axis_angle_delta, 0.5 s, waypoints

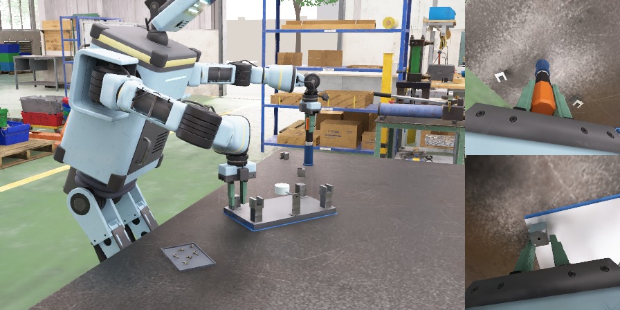R 375 -62 49, 0 -1 -100, 70 72 0, 30. L 502 664 161, 0 0 -100, 54 -84 0, 30. Base. Camera 786 -1574 558, -26 94 -22, 96 27 0

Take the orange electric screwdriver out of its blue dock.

right position: -0.1 -0.1 -0.3; gripper: 0.0
left position: 0.0 0.0 0.1; rotation: -0.40 -0.90 0.15 0.1; gripper: 0.0
